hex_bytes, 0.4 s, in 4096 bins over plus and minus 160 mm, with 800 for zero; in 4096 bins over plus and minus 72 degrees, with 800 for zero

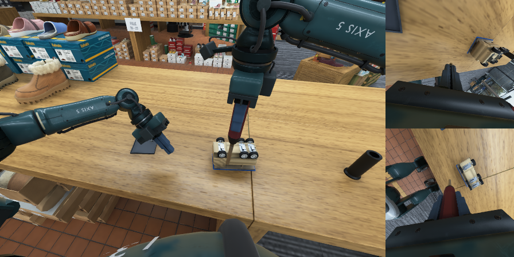R 100 228 279, 0 100 -1, 35 0 94, 29. L -80 424 364, 58 77 -27, 81 -58 8, 2. Base. Head 13 42. Camera 505, 0 67 74, 100 0 0

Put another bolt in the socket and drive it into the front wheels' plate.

800800800800800800FF173097490A6CB7FCB4AFF0800800800800800
